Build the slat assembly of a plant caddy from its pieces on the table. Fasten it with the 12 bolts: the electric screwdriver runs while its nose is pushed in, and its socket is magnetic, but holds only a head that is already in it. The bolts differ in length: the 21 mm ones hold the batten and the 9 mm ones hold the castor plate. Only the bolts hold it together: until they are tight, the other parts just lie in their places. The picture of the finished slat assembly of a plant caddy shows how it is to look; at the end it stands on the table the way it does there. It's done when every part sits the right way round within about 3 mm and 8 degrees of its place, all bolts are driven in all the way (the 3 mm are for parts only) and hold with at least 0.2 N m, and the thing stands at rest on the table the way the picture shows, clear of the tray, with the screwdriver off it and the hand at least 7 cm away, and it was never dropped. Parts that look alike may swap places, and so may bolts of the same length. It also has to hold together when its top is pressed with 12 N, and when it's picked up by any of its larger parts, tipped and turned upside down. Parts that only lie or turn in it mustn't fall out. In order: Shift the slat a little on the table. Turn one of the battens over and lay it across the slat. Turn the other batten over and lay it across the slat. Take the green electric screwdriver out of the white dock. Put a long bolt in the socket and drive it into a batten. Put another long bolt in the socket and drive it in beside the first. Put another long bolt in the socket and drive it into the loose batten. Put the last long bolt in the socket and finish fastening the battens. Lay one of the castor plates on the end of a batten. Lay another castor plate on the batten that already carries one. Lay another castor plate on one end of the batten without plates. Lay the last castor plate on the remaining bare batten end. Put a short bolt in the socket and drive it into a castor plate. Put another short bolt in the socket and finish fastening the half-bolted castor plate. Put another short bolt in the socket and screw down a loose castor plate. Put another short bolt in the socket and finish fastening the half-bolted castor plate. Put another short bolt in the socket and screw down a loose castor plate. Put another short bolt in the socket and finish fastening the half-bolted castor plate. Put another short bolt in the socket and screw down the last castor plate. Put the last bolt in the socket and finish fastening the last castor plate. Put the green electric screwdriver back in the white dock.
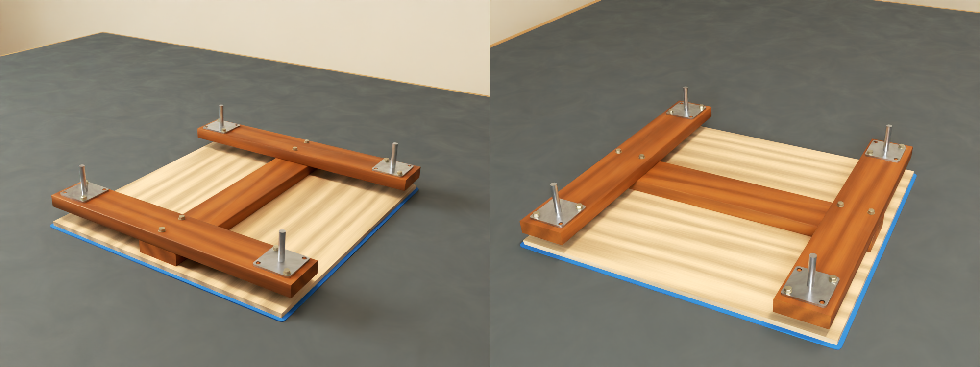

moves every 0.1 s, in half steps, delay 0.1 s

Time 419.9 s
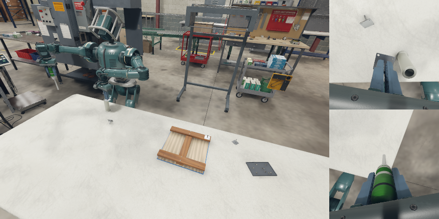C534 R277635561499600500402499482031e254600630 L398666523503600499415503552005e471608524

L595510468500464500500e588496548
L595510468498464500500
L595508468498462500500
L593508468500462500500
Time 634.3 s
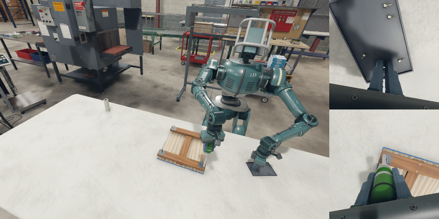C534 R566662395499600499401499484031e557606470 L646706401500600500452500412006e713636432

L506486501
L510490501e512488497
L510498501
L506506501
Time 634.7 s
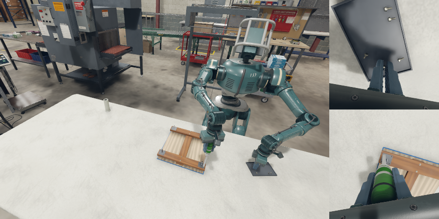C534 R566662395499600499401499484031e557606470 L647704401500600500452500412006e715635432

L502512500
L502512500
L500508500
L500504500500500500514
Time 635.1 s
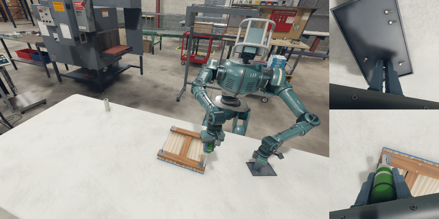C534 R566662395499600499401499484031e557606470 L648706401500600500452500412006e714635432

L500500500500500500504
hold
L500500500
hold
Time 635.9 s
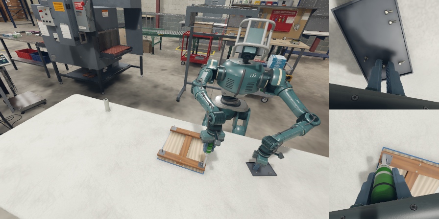C534 R566662395499600499401499484031e557606470 L648704402500600500452500412010e715634432

L500472500500500500503
L502472500500500500496
L502480500
hold
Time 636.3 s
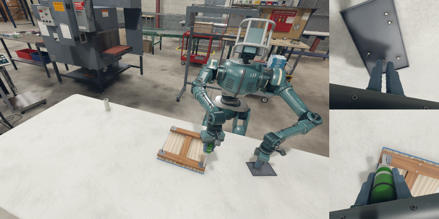C534 R566662395499600499401499484031e557606470 L648698402500600500452500412008e716632431

hold
hold
hold
hold
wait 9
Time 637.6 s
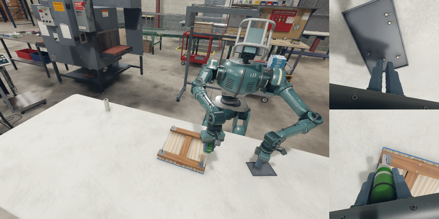C534 R566662395499600499401499484031e557606470 L648697402500600500452500412008e716632431

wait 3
R500502500 L496506502
R500506500 L488520505
R500508500 L485528507
R500508500 L485526507
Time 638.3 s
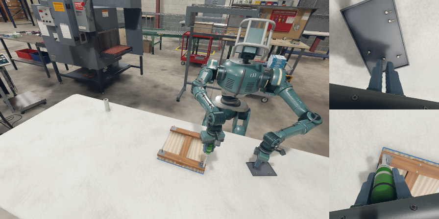C534 R566663395499600499401499484031e557607470 L646701402500600500452500412008e714634432

R502506502 L490522503
L496518502
R500506500 L500516502
L500514500
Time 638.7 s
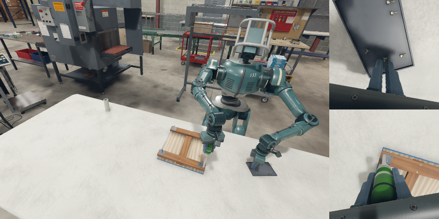C534 R566663395499600498401498483031e557607470 L645705403500600500452500412008e713636432

L500510500
hold
hold
hold
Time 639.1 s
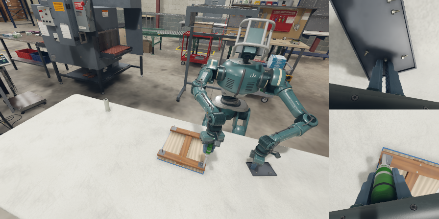C534 R566663395499600499401499484031e557607470 L645706403500600500452500412008e712637432

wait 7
R500502500
R500500500
R502500500
hold
R502502500
R500502500
hold
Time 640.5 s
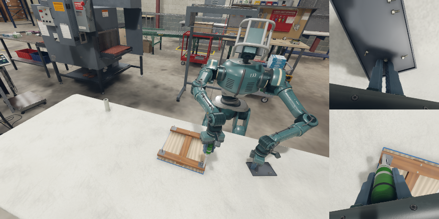C534 R566664395499600499401499484031e557607470 L645706403500600500452500412008e712637432

R500500500
hold
hold
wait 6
L500502500500500500492
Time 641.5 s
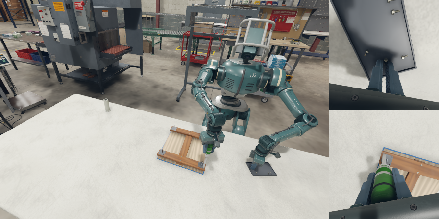C534 R566664395499600499401499484031e557608470 L645706403500600500452500412007e712637432

R500502500
R498504500
hold
R500502500
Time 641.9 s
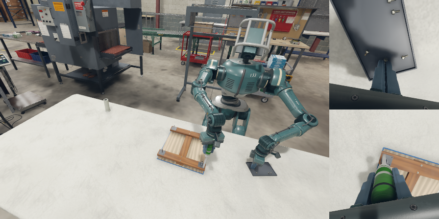C534 R566665395499600499401499484031e557608470 L645706403500600500452500412002e712637432

hold
hold
hold
hold
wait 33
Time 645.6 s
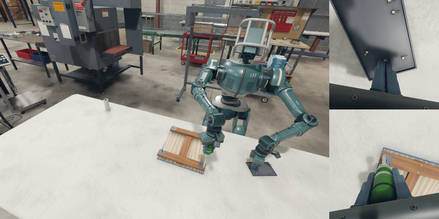C534 R566665395499600499401499484031e557608470 L645706403500600500452500412002e712637432

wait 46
R500504500 L500490500
R500508498 L498468502e504482494
R500510500 L494456503499510506500
R500512500 L487462509499530514500
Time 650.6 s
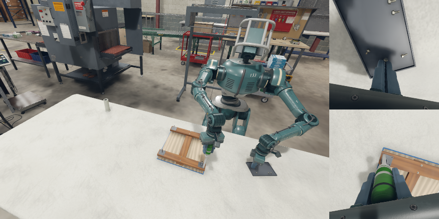C534 R566665395499600499401499484031e557608470 L644702404499600500451499413002e714634432

R500512500 L485470511498544520500
L481474512498552524500
L479476516498556526500
R500510498 L478478518498556526500
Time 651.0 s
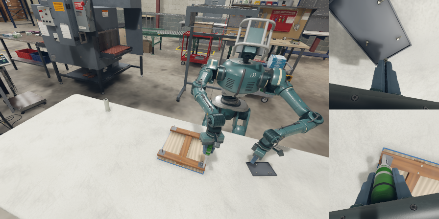C534 R566665395499600499401499484031e557608470 L641695406483599501425488435002e720633433

L480480518498554528500e526494506
R500510500 L480480518494552528500
L481480516488550527500
L479482516483550529500
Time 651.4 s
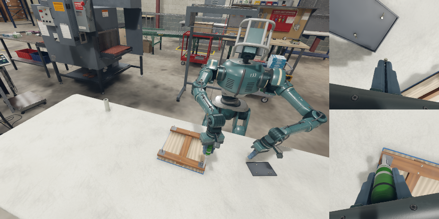C534 R566666395499600499401499484031e557608470 L637690411465593508410468471002e726632435

L481482514481550531500
R500510500 L481484516481550531500
L481484516481548531500
L480484518481548531500
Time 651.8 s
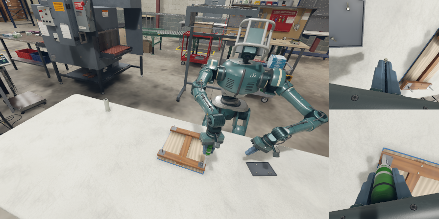C534 R566666395499600499401499484031e557608470 L632686415446583513419444516002e730634438

R500510500 L480484518477546532500
L481484516471542532500
L481486514467540533500
R500510500 L481486516467538535500
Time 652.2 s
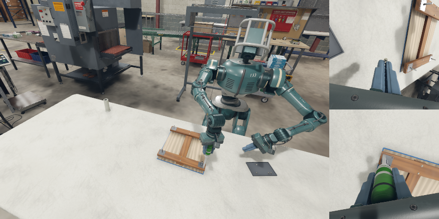C534 R566666395499600499401499484031e557609470 L628682418433572517441435548002e733638441

L482488519467536535500
L483488517467536533500
L483490517465536533500
R500510498 L481490516461532535500e502524518
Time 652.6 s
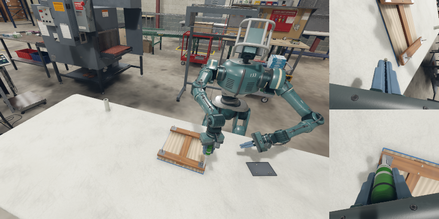C534 R566666395499600499401499484031e557609470 L624679422421557521476440576002e734644445

L483490517459526537500
L483490515457524538500
L485492515457522536500
L485494515457522536500
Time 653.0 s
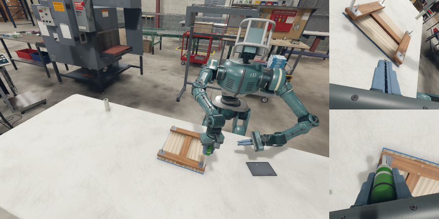C534 R566666395499600499401499484031e557609470 L620677425411540522508465593002e734651451

L485494515461520535500
L487494515465518529500
L491496511476512520500
L496500504489504509500
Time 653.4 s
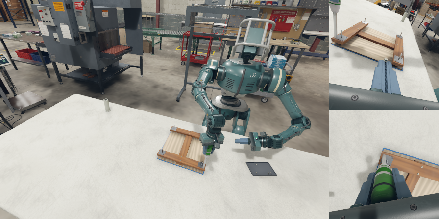C534 R566666395499600499401499483031e557609470 L617675429407524526527498596002e731658456

hold
hold
hold
hold
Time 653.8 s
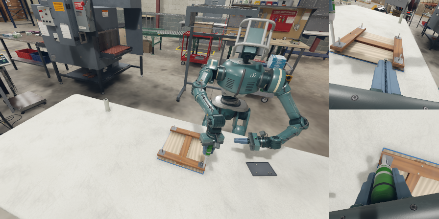C534 R566666395499600499401499484031e557609470 L617675429406523526527499596002e731659456

hold
hold
hold
hold
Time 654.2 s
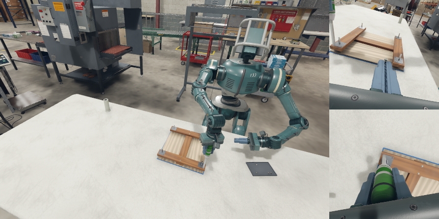C534 R566666395499600499401499484031e557609470 L617675429406523526527499596002e731659456

hold
hold
hold
hold
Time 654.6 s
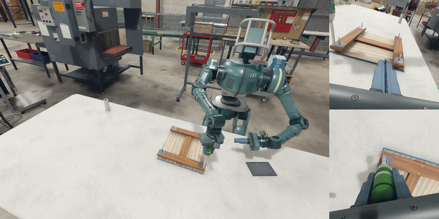C534 R566666395499600499401499484031e557609470 L617675429406523526527499596002e731659456

R500504500
R500498500
R500498500
hold
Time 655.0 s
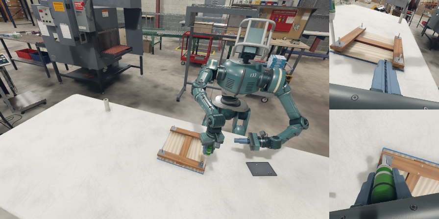C534 R566665395499600499401499484031e557608470 L617675429406523526527499596002e731659456

R500504500
R500506500
R500510500
R500512500
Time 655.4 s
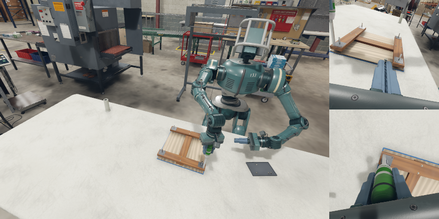C534 R566666395499600499401499484031e557609470 L617675429406523526527499596002e731659456

R500512500
hold
hold
hold
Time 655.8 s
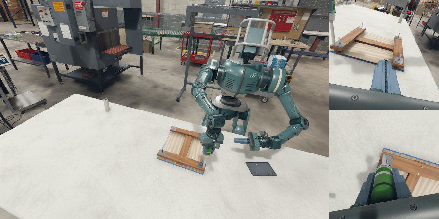C534 R566666395499600499401499483031e557609470 L617675429406523526527499596002e731659456

hold
hold
hold
hold
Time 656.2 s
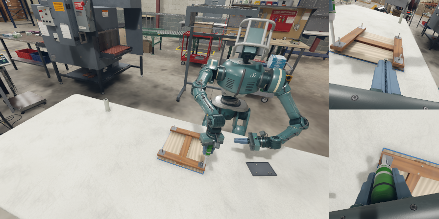C534 R566666395499600499401499484031e557609470 L617675429406523526527499596002e731659456

hold
hold
hold
hold
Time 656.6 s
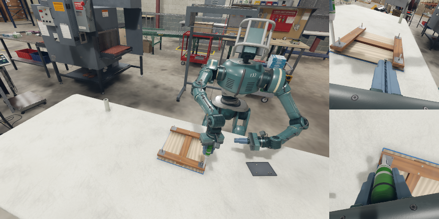C534 R566666395499600499401499484031e557609470 L617675429406523526527499596002e731659456

hold
hold
hold
hold
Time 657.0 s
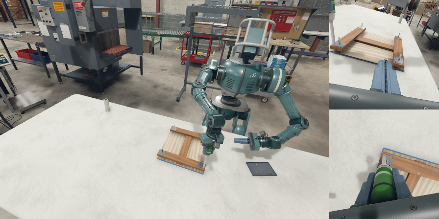C534 R566666395499600499401499484031e557609470 L617675429406523526527499596002e731659456

hold
hold
hold
hold
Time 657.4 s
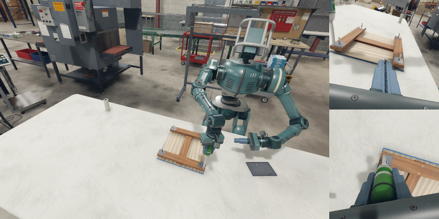C534 R566666395499600499401499484031e557609470 L617675429406523526527499596002e731659456

hold
hold
hold
hold
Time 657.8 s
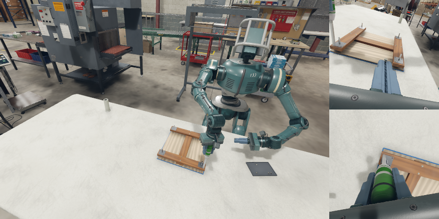C534 R566666395499600499401499484031e557609470 L617675429406523526527499596002e731659456

hold
hold
hold
hold
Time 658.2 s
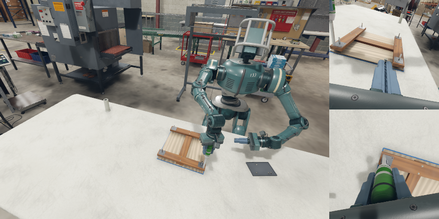C534 R566666395499600499401499484031e557609470 L617675429406523526527499596002e731659456

hold
hold
hold
hold
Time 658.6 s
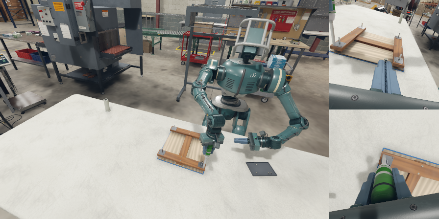C534 R566666395499600499401499484031e557609470 L617675429406523526527499596002e731659456

hold
hold
R500504500 L496500500
R500488500 L486504503
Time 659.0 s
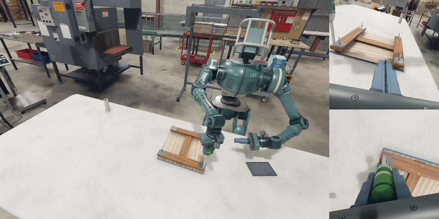C534 R566666395499600499401499484031e557609470 L617675429406523526527499596002e730659456

R502466502 L475508506500502500500
R509438509 L473508508e481502490
R520422520 L475504508
R539432533e468460517 L480504504
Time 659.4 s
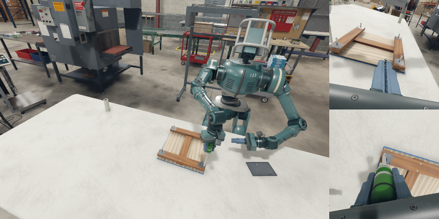C534 R567657397499600499401499484031e554603471 L612677430407523527528499596002e726660455

R554446547 L484506505e488506499
R564452554e472472520 L485506507
R566456554 L488502505
R566454554 L494498501
